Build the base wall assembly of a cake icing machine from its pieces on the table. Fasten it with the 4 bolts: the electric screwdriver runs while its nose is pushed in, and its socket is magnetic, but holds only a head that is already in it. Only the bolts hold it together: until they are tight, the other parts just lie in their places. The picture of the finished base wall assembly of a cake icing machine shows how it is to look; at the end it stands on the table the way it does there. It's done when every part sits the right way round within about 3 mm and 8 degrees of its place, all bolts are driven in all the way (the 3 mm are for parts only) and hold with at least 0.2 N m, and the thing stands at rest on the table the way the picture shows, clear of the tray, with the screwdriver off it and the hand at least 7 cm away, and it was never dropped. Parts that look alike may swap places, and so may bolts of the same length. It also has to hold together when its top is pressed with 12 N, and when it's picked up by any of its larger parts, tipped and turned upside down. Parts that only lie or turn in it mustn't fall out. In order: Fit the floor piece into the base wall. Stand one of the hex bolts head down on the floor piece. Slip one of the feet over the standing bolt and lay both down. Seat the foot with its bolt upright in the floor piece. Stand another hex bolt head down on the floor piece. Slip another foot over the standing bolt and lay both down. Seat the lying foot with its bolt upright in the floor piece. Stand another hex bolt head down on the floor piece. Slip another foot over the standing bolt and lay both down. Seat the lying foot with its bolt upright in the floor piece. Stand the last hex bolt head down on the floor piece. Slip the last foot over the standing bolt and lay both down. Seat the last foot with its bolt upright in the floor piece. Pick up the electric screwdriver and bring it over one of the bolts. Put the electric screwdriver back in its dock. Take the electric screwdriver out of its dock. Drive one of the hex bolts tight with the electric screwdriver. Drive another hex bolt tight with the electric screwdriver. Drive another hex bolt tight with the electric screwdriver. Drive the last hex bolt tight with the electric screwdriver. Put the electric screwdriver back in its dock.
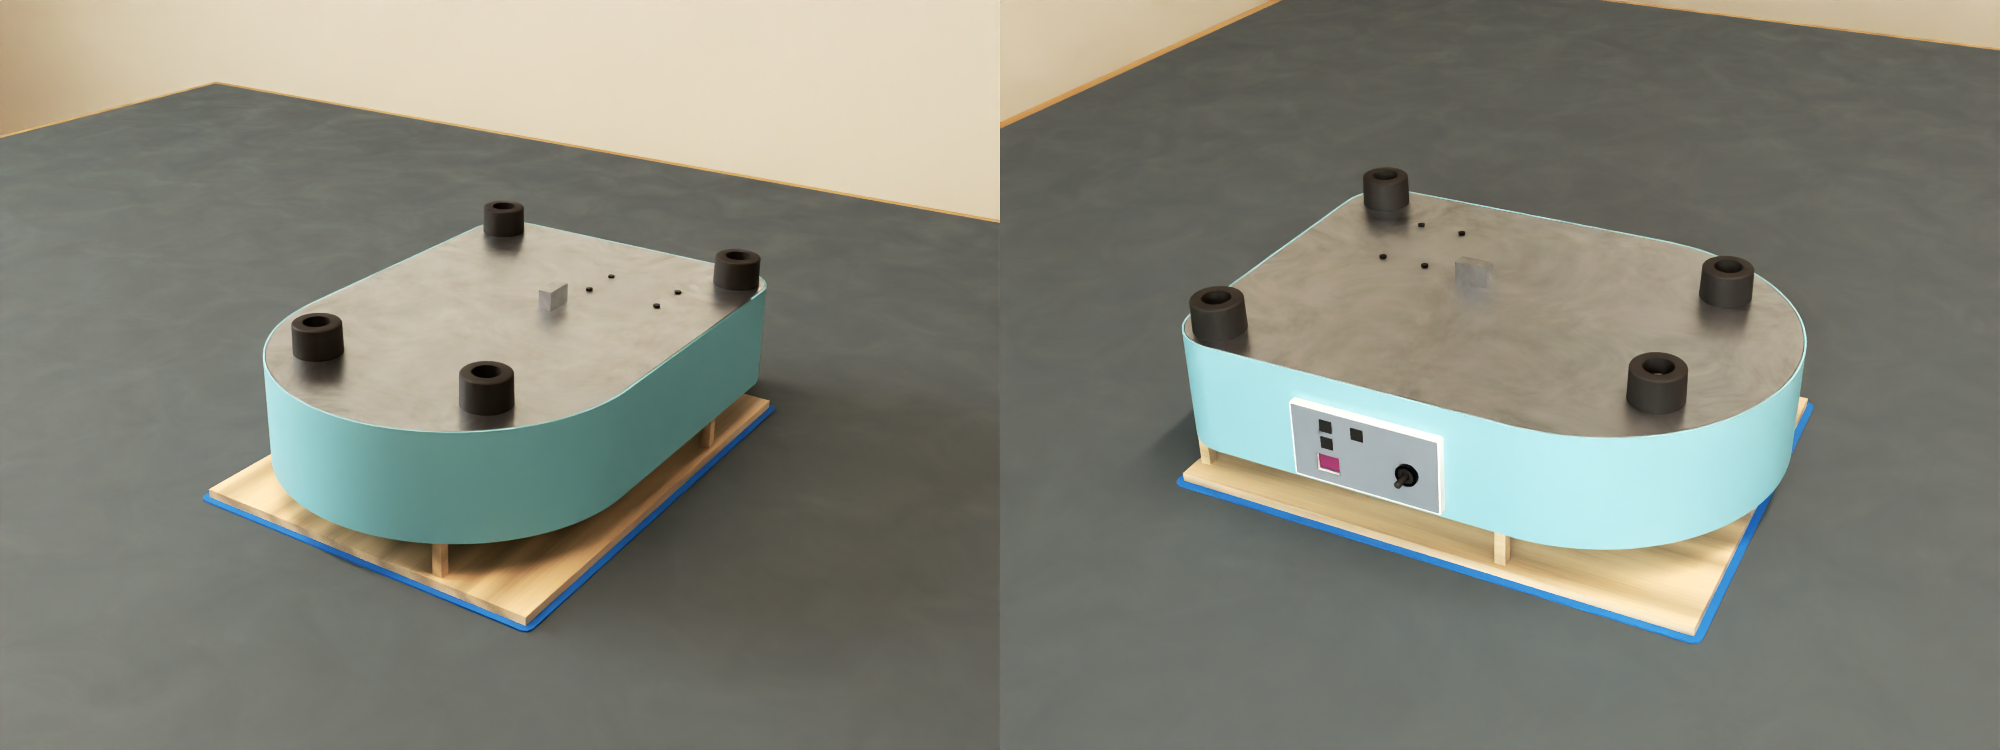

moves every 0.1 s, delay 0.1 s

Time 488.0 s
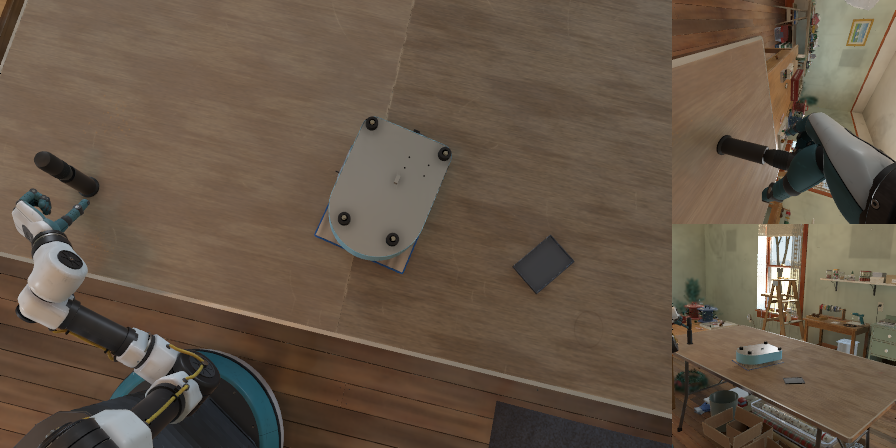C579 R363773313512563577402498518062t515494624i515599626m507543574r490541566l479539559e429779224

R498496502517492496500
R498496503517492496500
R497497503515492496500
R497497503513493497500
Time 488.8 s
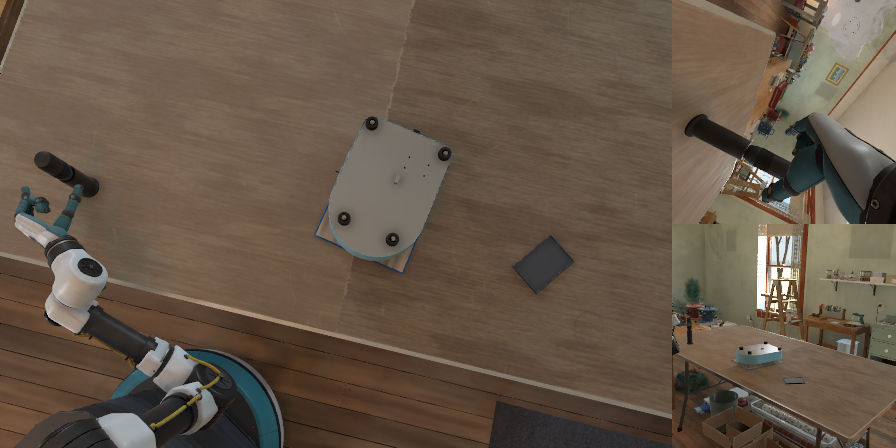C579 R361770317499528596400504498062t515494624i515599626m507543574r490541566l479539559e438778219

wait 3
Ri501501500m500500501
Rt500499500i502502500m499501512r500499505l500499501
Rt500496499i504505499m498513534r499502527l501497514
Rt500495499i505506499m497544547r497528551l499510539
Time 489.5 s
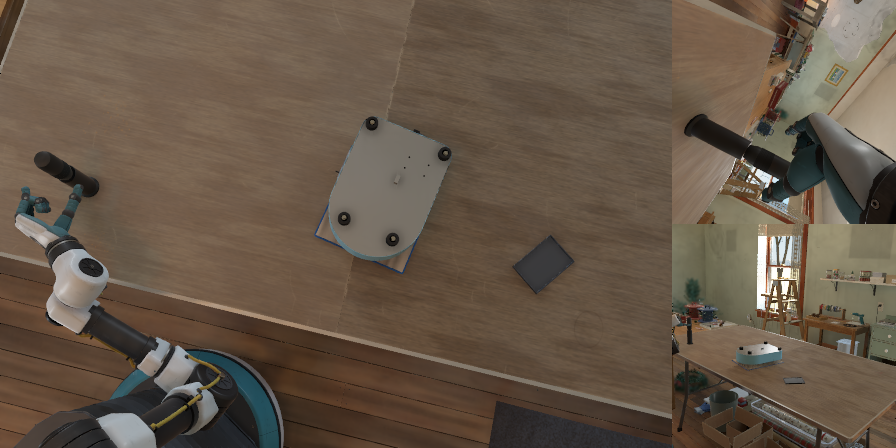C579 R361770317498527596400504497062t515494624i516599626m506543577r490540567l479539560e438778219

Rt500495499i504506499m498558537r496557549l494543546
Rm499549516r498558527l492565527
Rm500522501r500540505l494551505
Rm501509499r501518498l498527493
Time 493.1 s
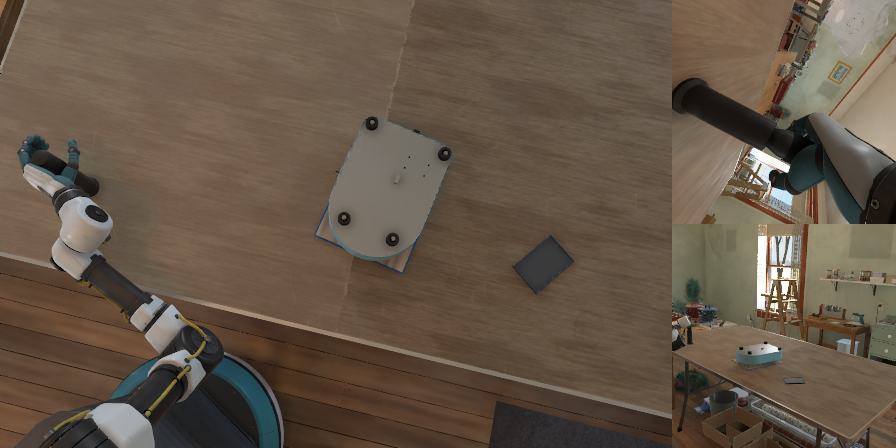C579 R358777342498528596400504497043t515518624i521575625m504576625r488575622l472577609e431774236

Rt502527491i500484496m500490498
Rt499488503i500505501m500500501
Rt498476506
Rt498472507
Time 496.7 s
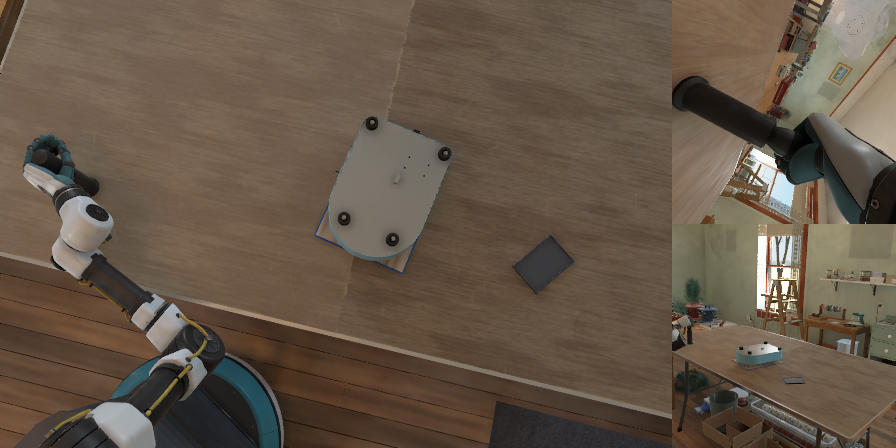C579 R358776342498528596400504497000t515541622i520549625m505546624r488547621l472552609e432774237

R500468499m500494497
R501464499i499482492
R500462499
R500463498
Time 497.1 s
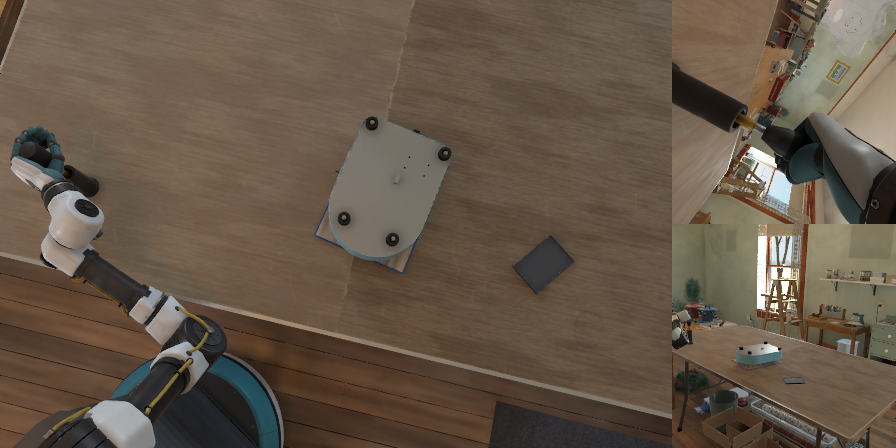C579 R358764343498527596400504497000t516541622i520550625m506545624r488547621l473552609e433772241

R500463498i499481491
R500463498
R499467498
R499475498l501500500
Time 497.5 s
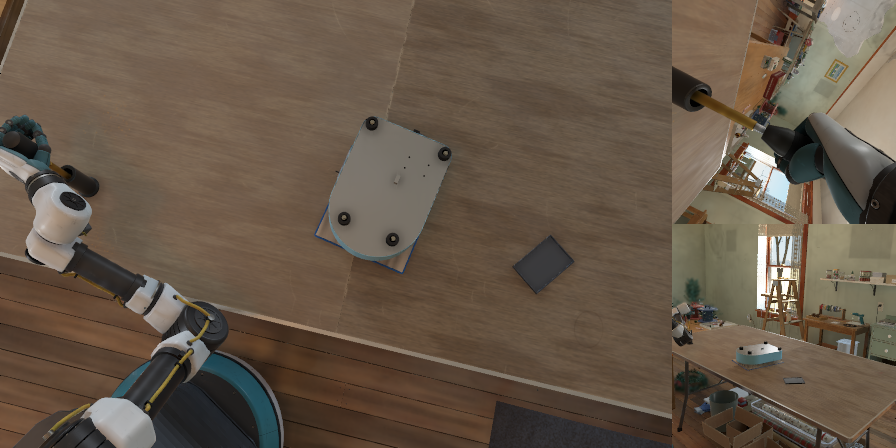C579 R358752343498527596400504497000t516541622i521549625m506545624r488547621l473552609e434768247

R499484498
R500492498
hold
hold
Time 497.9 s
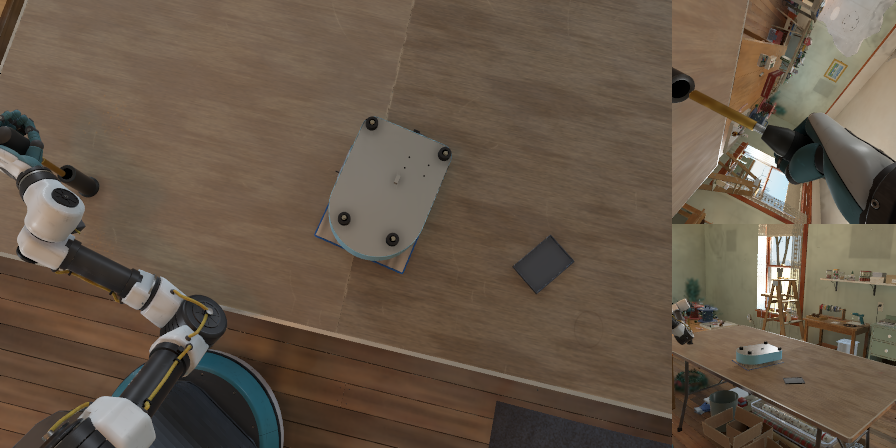C579 R358746342498527596400504497000t516541622i521549625m506545624r488547621l473552609e434766250

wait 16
Ri498481491
hold
hold
hold
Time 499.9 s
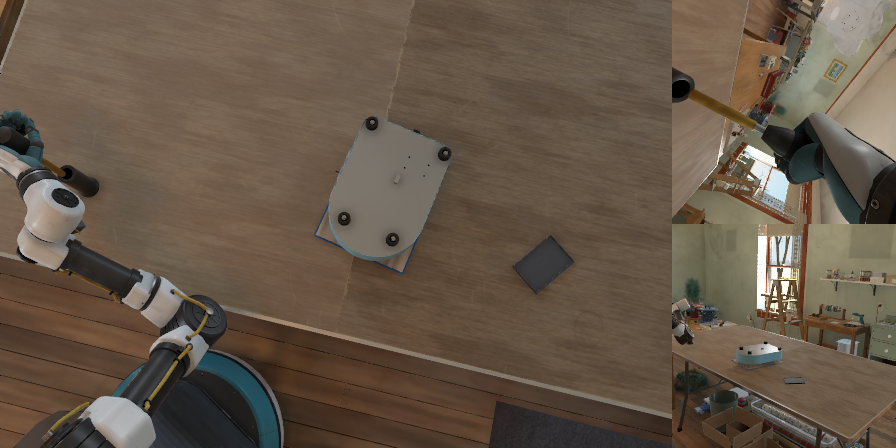C579 R358746342498527596400504497000t516541622i522549625m506545624r488547621l474553609e434766250

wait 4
Ri497480490
hold
Rt503523490
hold
hold
hold
Rl501500500
hold
Rt504523490
hold
hold
hold
R500493499
R500485499
R499481499500500501500
R497484500502500502500
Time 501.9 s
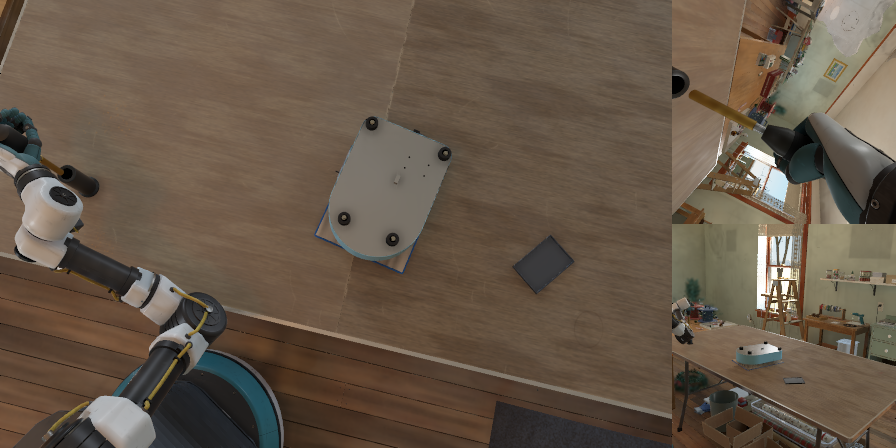C579 R358743343498527596400504497000t516541622i522549625m506545624r488547621l474553609e434765251

R496490500502501502500
R497494500
R499496499500500501500
hold
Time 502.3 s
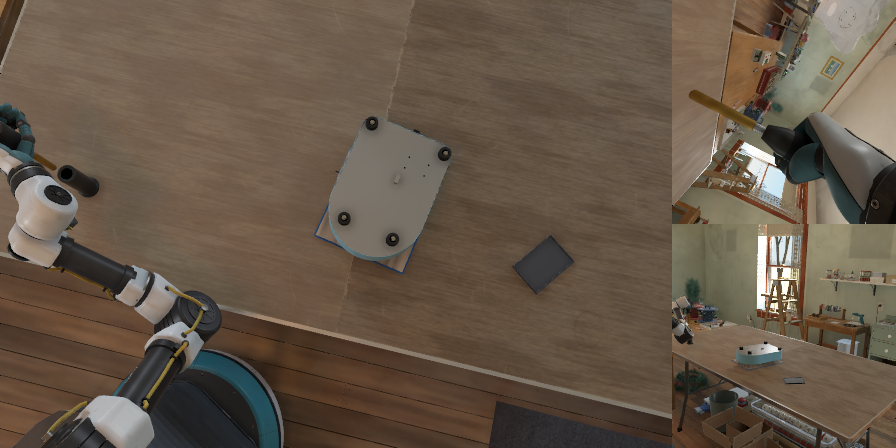C579 R357740343499525597400502498000t516541622i522549625m506545624r488547621l474553609e431765252

hold
Rt504523489
B499499498
B495495492
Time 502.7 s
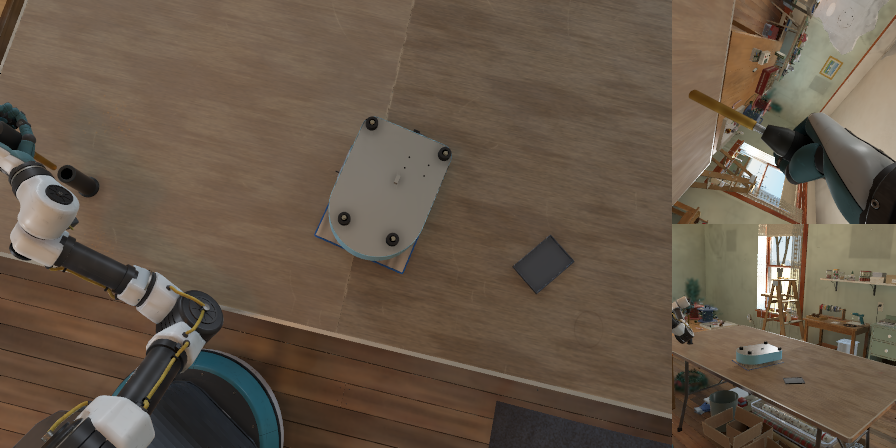C579 R357740343498525597400501498000t516541622i522549625m506545624r488547621l474553609e432765252

Ri497480490 B490490483
B484485475
Rt505522490 B479481468
B475478461
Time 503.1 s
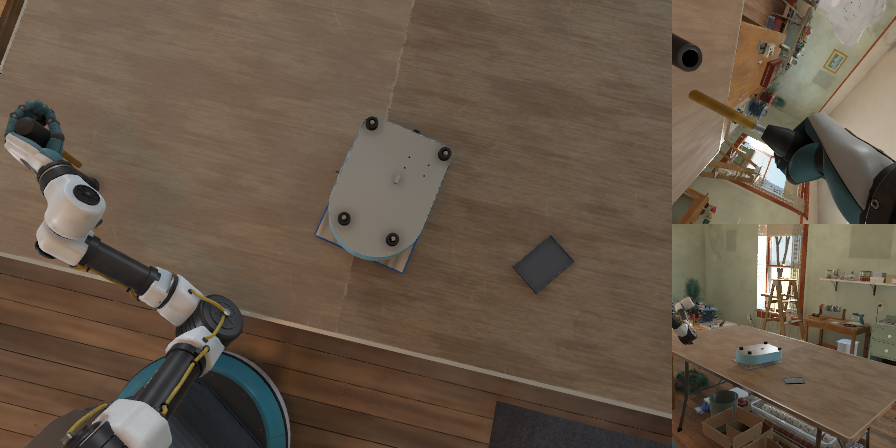C579 R374740345504525597400501504000t516542622i521549625m506545624r488547621l474553609e443765250

B472475456
B469472452
B467471448
B466470446
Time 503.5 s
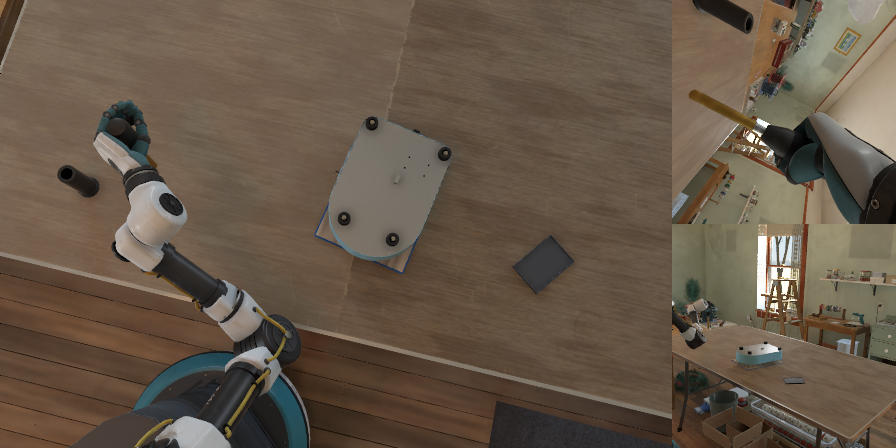C579 R416740344517525595401501517000t517541622i521549625m506545624r488547621l474553609e469765241

B465469446
B465469446
B467471448
B470473452
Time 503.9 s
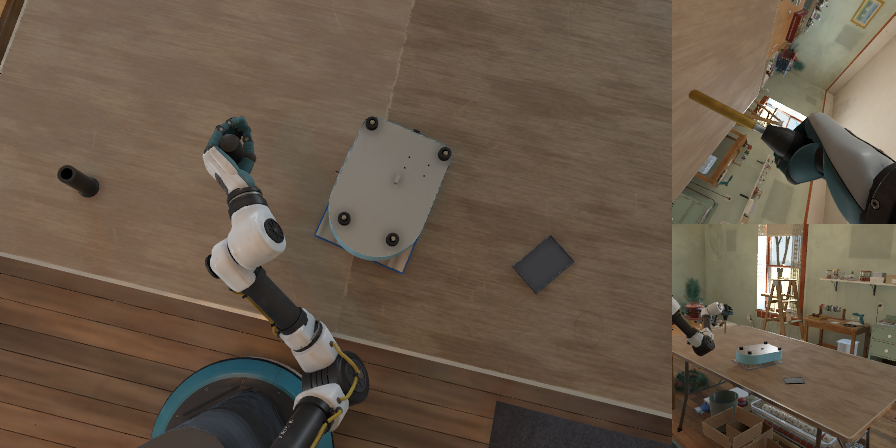C579 R465740335532525591406501533000t517541622i521549625m506545624r488547621l474553609e499765225

Rl500501500 B472475456
B476478462
B480482469
B485486476
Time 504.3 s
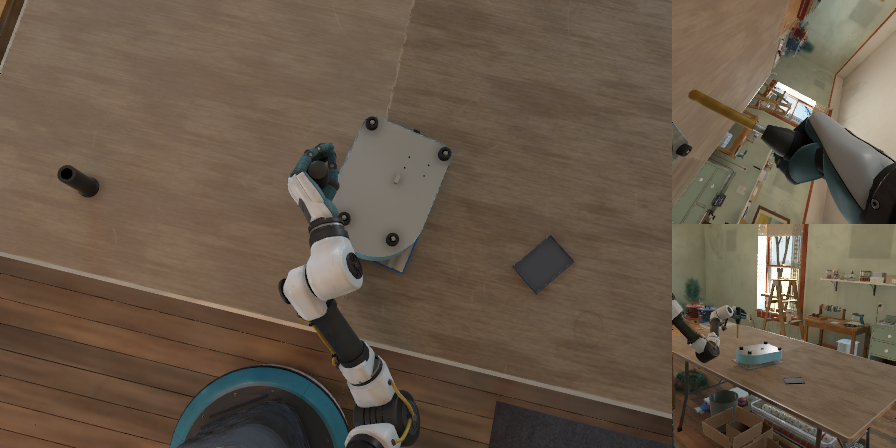C579 R500740323543525587410501544000t517541622i521549625m506545624r488547621l474554609e521765209

B491491485
B496496493
hold
hold
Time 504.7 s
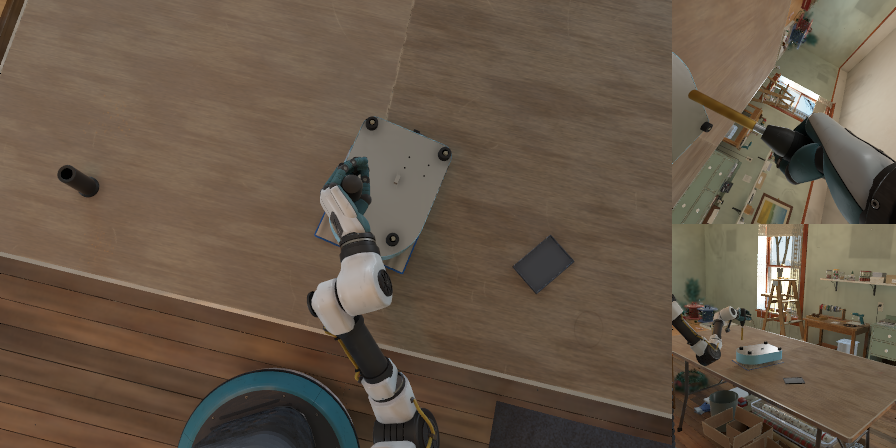C579 R511740318546525585412501548000t517541622i521549625m506545624r488547621l474554609e530765202

hold
hold
Ri498479489
hold
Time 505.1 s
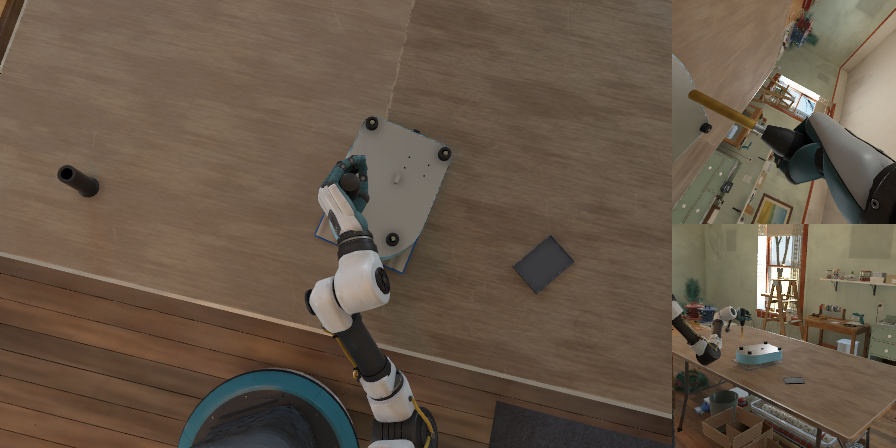C579 R511740319547525585412501548000t517541622i521549625m506545624r488547621l474554609e530765202

hold
hold
hold
R499497498
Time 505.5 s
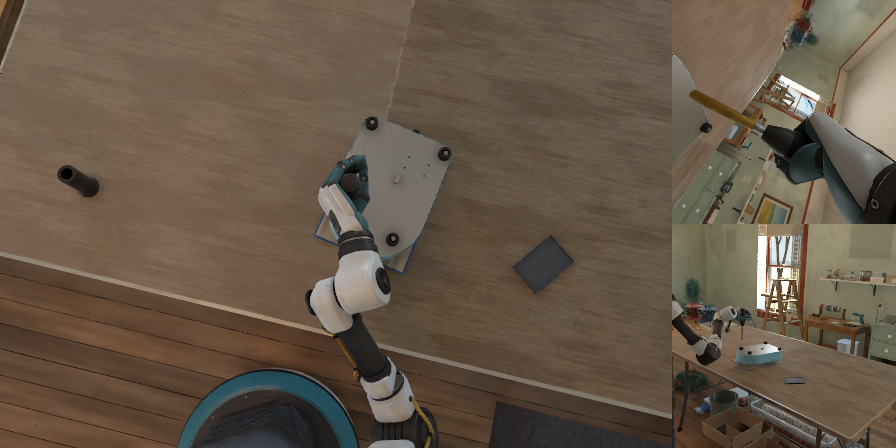C579 R511740319547525585412501548000t516541622i520549625m506545624r488547621l474554609e530765202

hold
R499500498
R498508498
R497516498
R497519498l499500500
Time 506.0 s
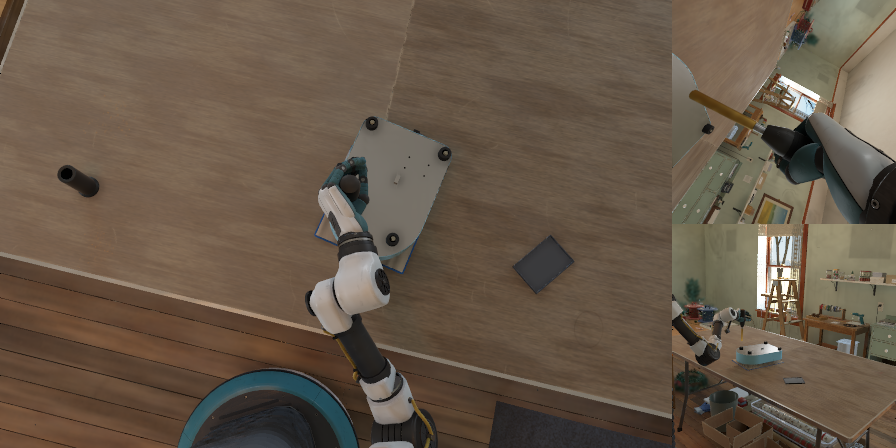C579 R511741319547525585412501548000t516541622i520549625m506545624r488547621l474554609e530766202

R497517498
R498509498
Rl501500500
hold
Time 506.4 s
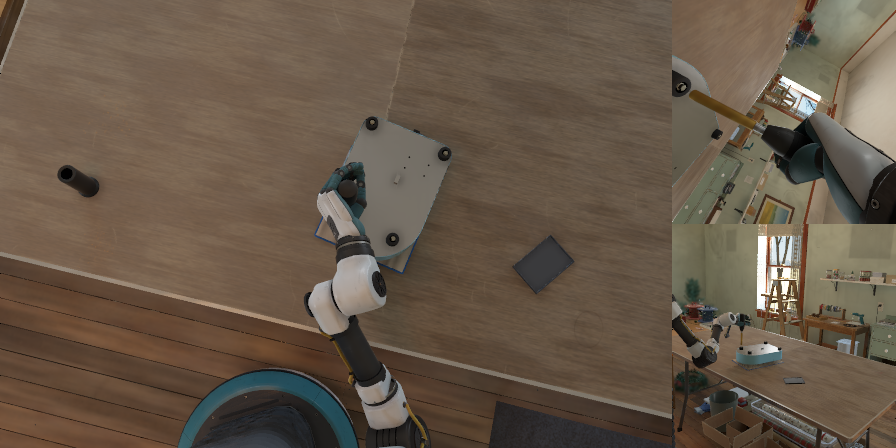C579 R510749319547525585412501548000t516541622i520549625m506545624r488547621l473554609e527769198

hold
hold
hold
Rt504522491
hold
Rl499500500
Rt505523490
hold
Rl501499500
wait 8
Rl499500500
hold
hold
Rl501499500
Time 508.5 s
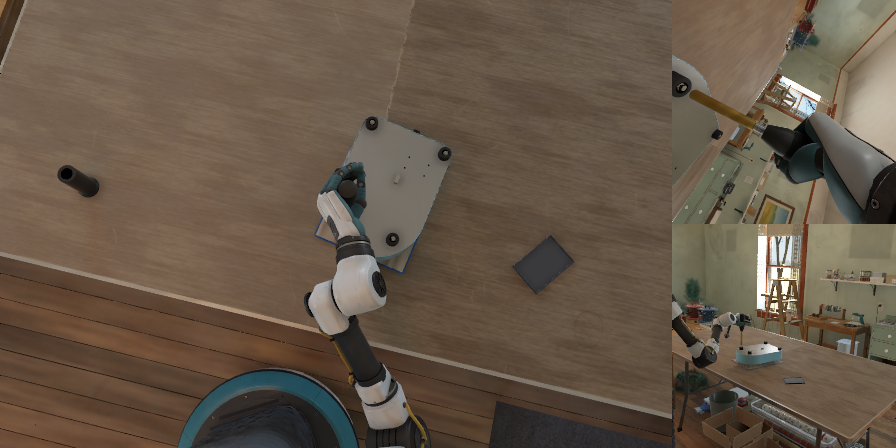C579 R510749319547525585412501548000t516541622i520549625m506545624r488547621l473554609e527769198

hold
hold
hold
hold
hold
hold
hold
hold
Rt504523490
hold
hold
hold
hold
Rl500499500
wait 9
R498500498
R498504498499500499500
R498506498
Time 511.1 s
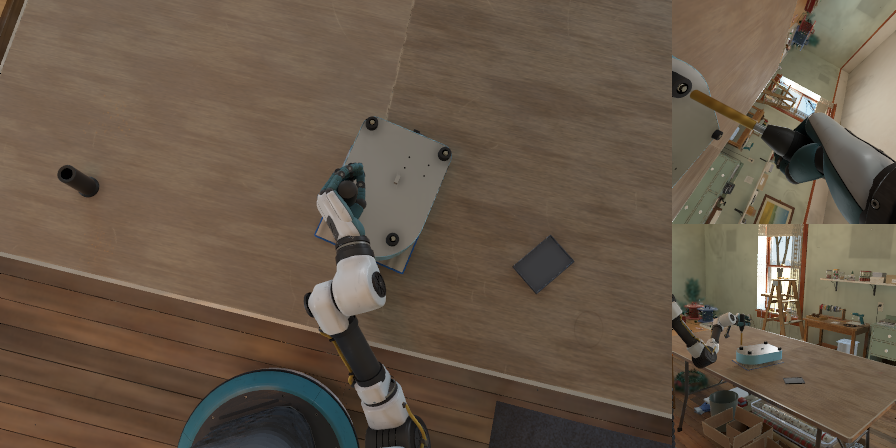C579 R510749319547525585412501548000t516541622i520549625m506545624r488547621l473553609e527769198

R499504498
R499502498
R499501498
R498500500
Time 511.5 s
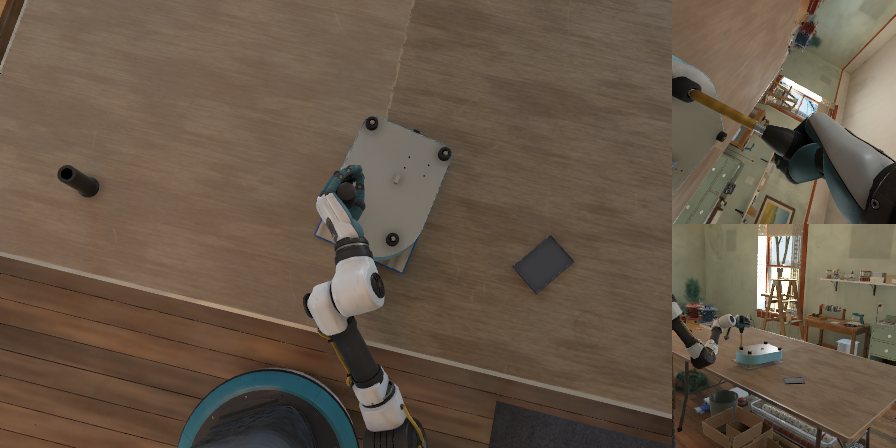C579 R510752318547525585412502548000t516541622i520549625m506545624r488547621l473553609e526770197

R497499502
R496499500
R496498497
R498498494
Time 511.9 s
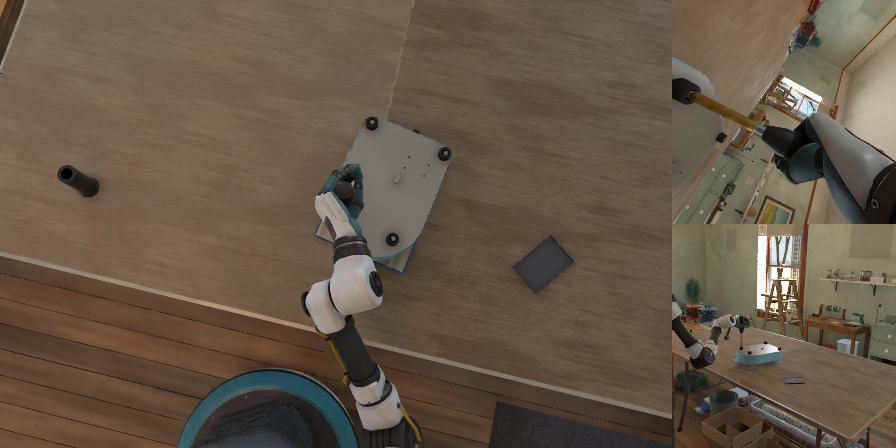C579 R509752319547525585412503548000t516541622i520549625m506545624r488547621l473553609e525770198

R499498493
R501499494
R502499496
R503499499
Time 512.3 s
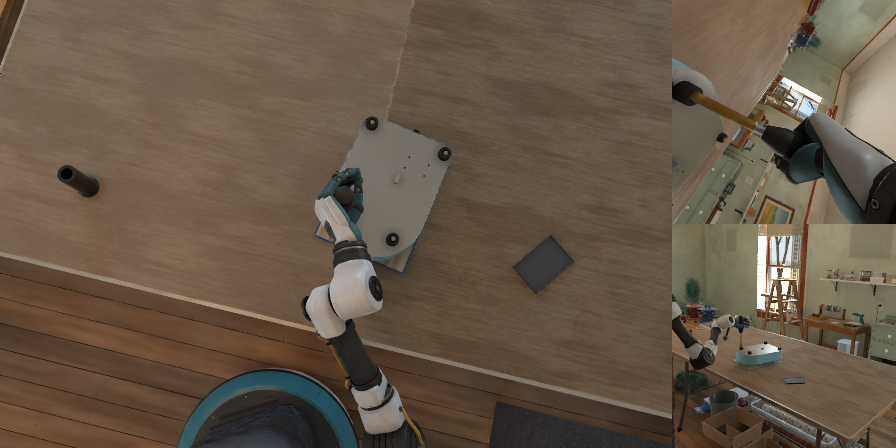C579 R509752317547524585412502548000t516541622i520549625m506545624r488547621l473553609e526770196

R503499501
R502500502
R500500503l501499499
R497499503
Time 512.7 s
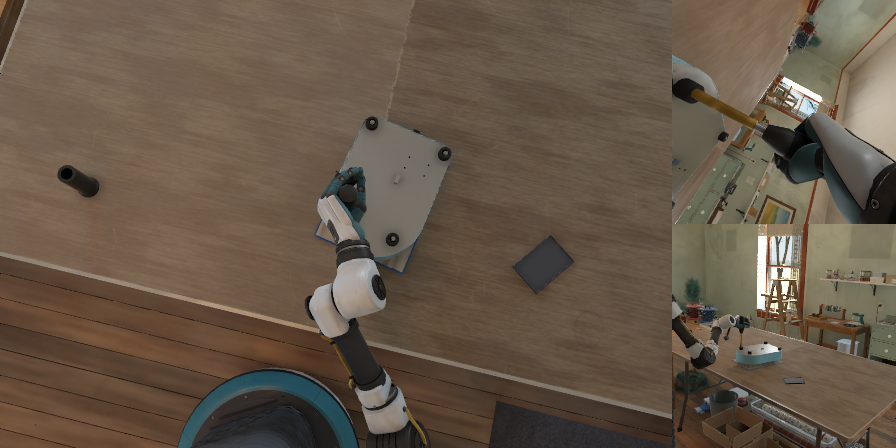C579 R510752318547525585412502548000t516541622i520549625m506545624r488547621l473553609e527769196

R496499502
R496499499l500501500
R497499497
R498500497
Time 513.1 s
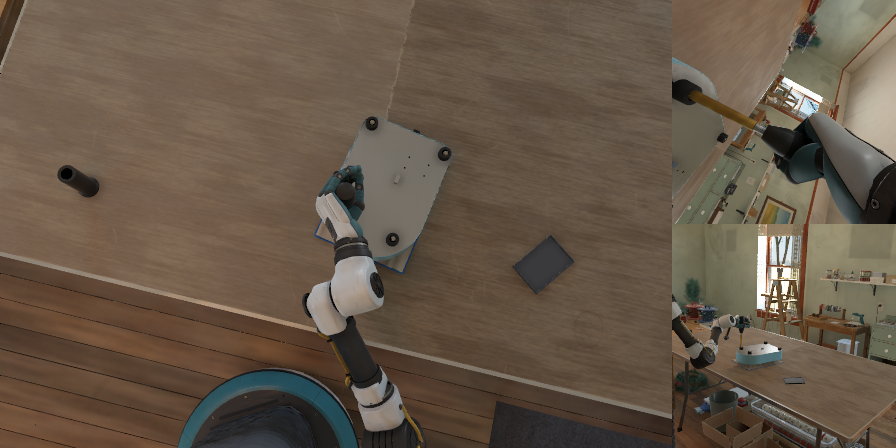C579 R509752318547525585412502548000t516541622i520549625m506545624r488547621l473553609e526770197

R500500499
R500501499
R500503499
R500504499
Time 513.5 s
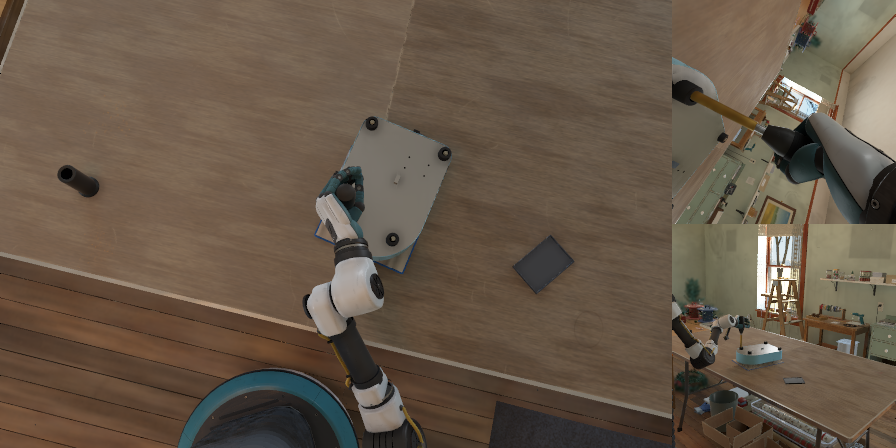C579 R509753318547525585412502548000t516541622i520549625m506545624r488547621l473553609e526770197

R500504500
R500504500
R499504499
hold
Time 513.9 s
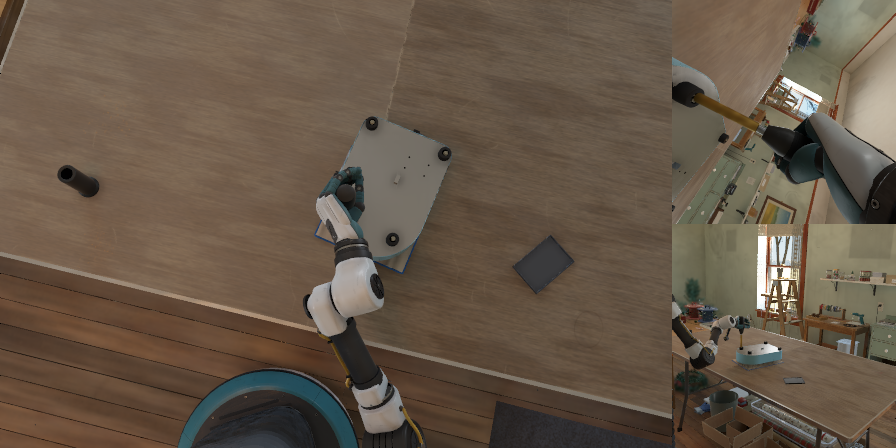C579 R509753318547525585412502548000t516541622i520549625m506545624r488547621l473553609e526770196

hold
R499502499
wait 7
R499499500
R499496500
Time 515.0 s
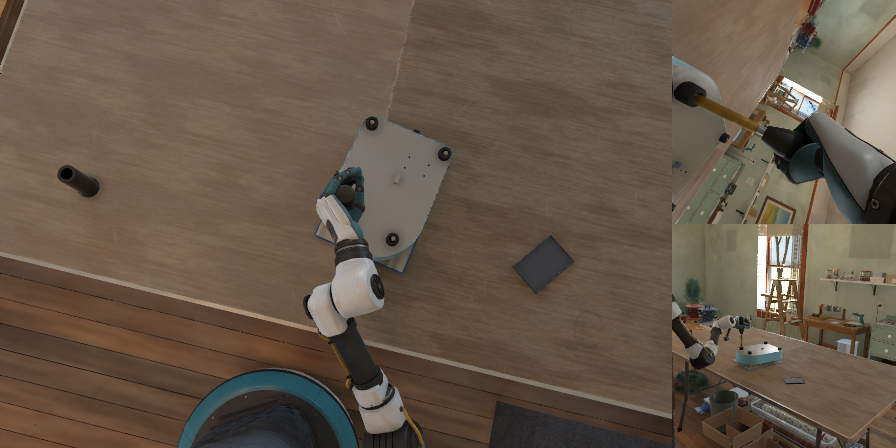C579 R510754318547525585412502548000t516541622i520549625m506545624r488547621l473554609e526770196

R499493499
R499492498
R499490498
R499488499
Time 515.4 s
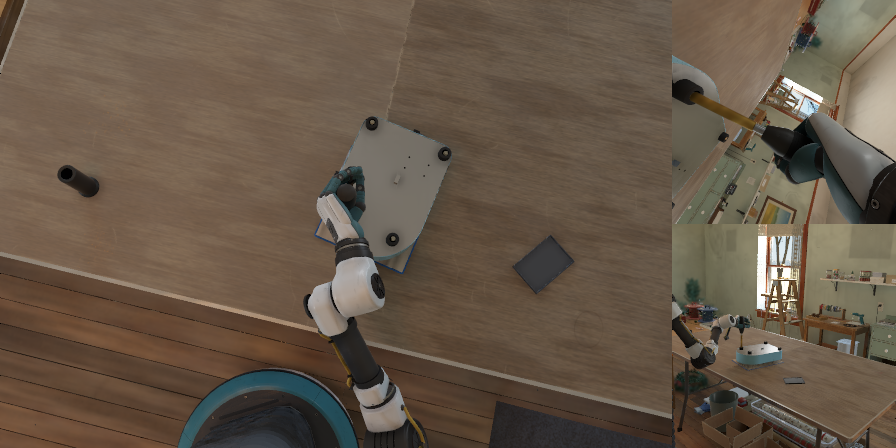C579 R510753318547526585412503548000t516541622i520549625m506545624r488547621l473554609e527770197

R499488499
R499489498
Rt504523489
hold
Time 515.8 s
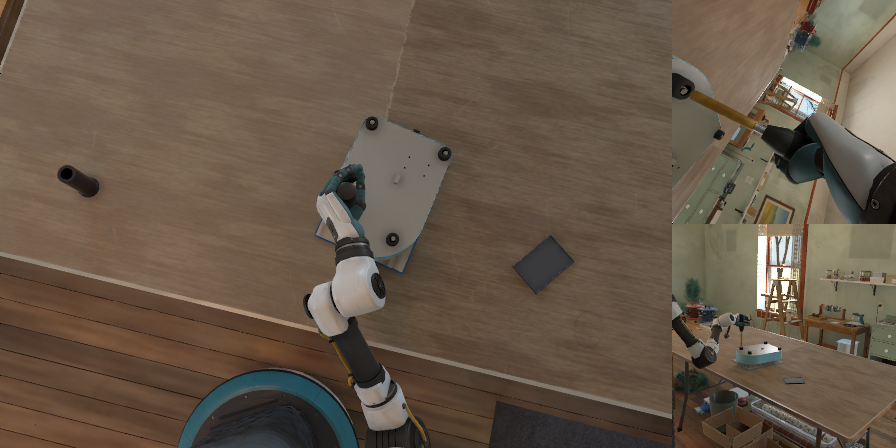C579 R510749318547525585412502548000t516541622i520549625m506545624r488547621l473554609e527769198

hold
Rt504523490
hold
hold
hold
Rl500501500
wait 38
R499499499
R499502500
R500506500
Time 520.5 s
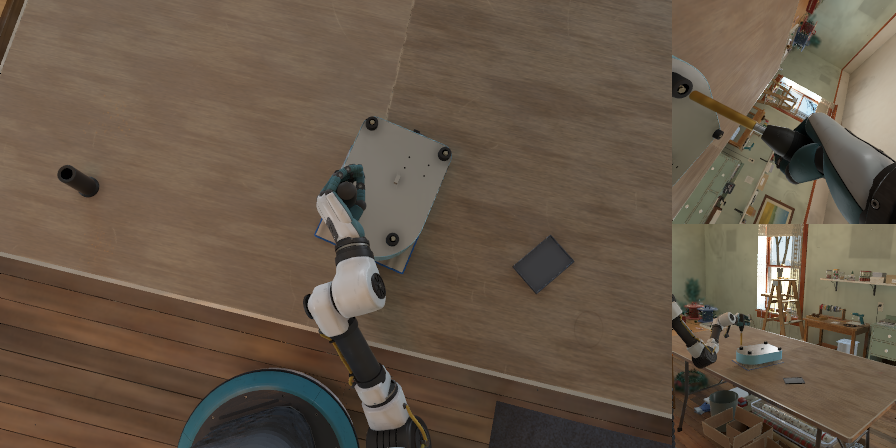C579 R510749318547525585412502548000t516541622i520549625m506545624r488547621l473555609e527769198

R500506499l500501500
R500504498500500501500
R499501498
R500500498
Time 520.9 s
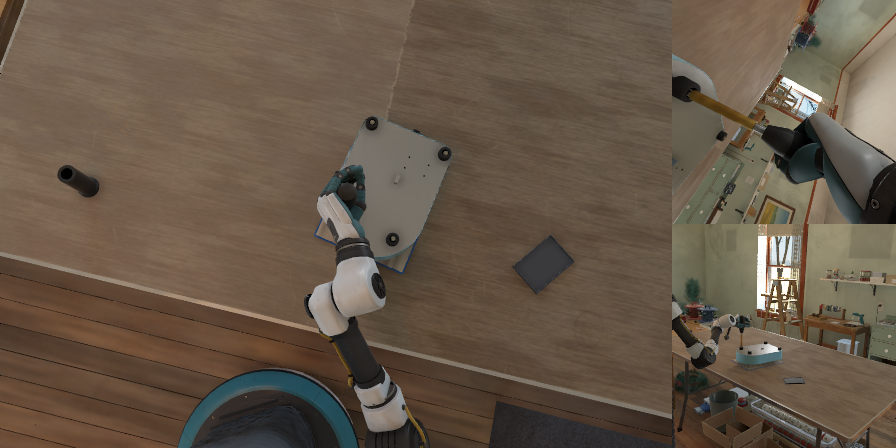C579 R510752318547525585412502548000t516541622i520549625m506545624r488547621l473555609e527769197

R501499498
R502499497
R500499496
R497499496
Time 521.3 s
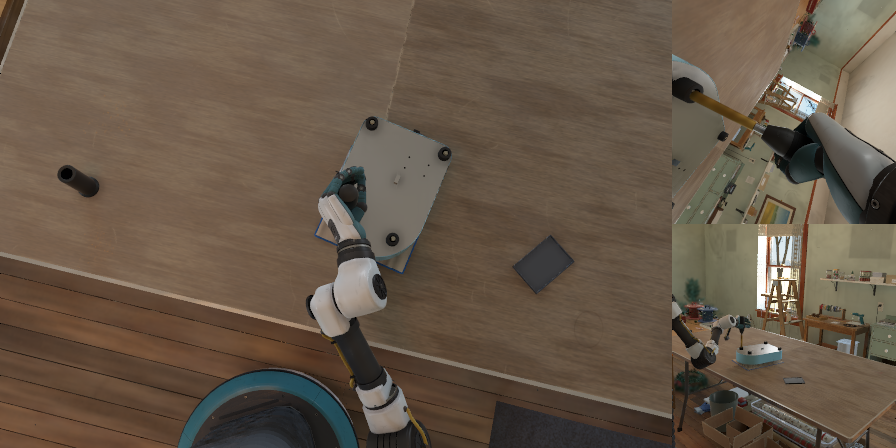C579 R510752318547525585412501548000t516541622i520549625m506545624r488547621l473556609e528769196

R494499497i498479489
R494499499
R495499502
R496499503i497479489
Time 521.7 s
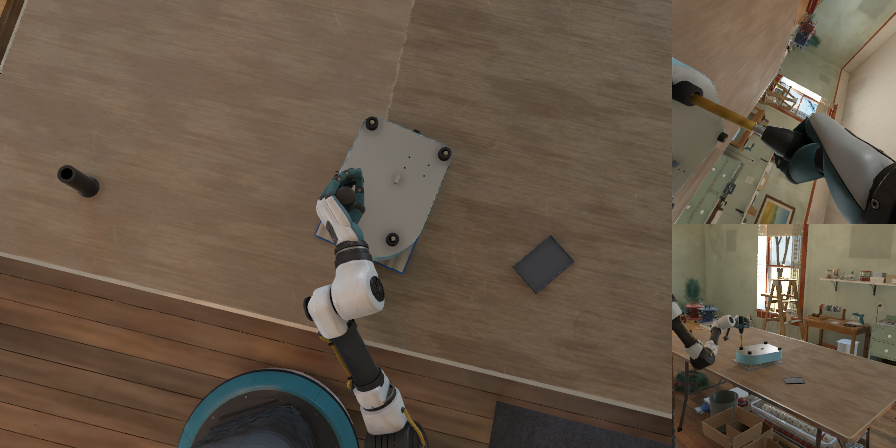C579 R509752317547525585412501548000t516541622i521549625m506545624r488547621l473556609e526770196

R499499503
R501499503i497479489l501500500
R503499501
R503499499
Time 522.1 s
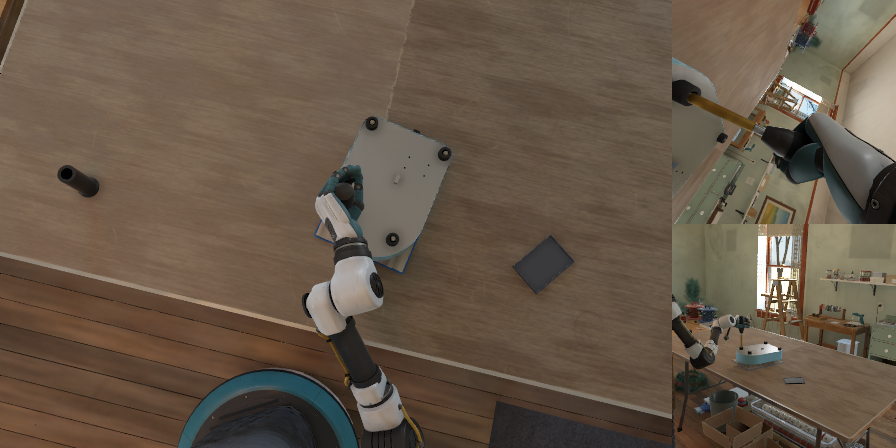C579 R509753319547525585412502548000t516541622i521548625m506545624r488547621l473556609e525770197

R502499496
R500499495l501500500
R498498496
R497498498
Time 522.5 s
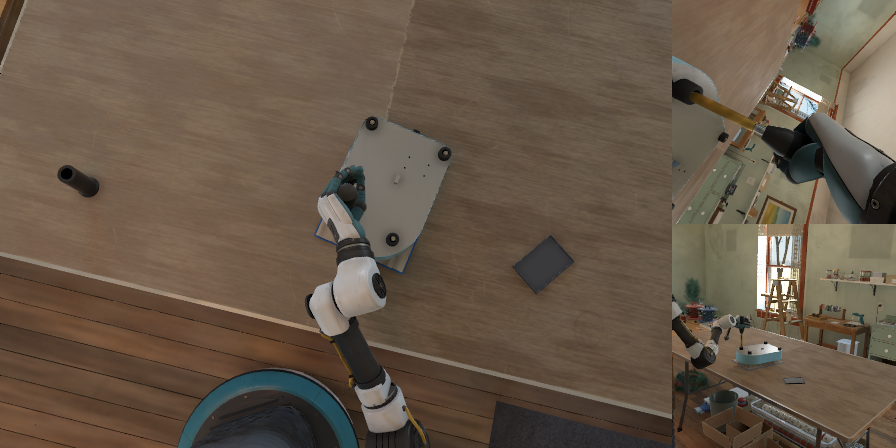C579 R510753318546526585412501548000t516541622i521549625m506545624r488547621l473556609e527769196

R496499500l501500500
R496499501i497478489
R499499502
Rl501500500
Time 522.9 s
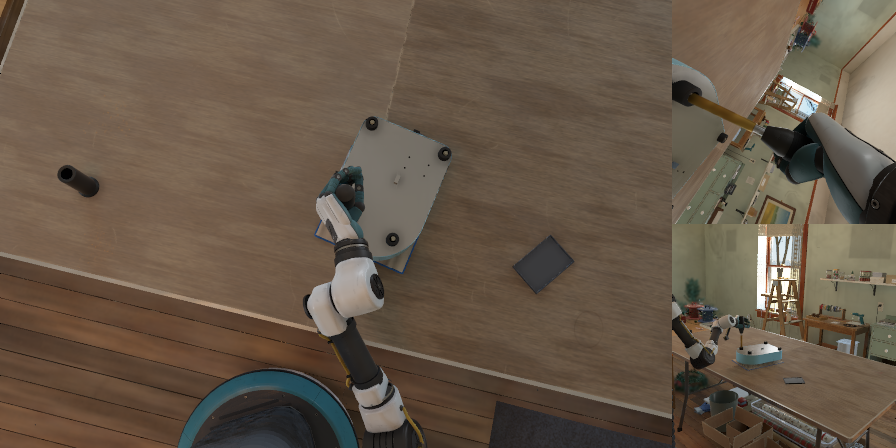C579 R509753318547525585412502548000t516541622i521549625m506545624r488547621l474557609e526770197

R500499499i497477488
R499500497l502500500
R499502497
R499503498
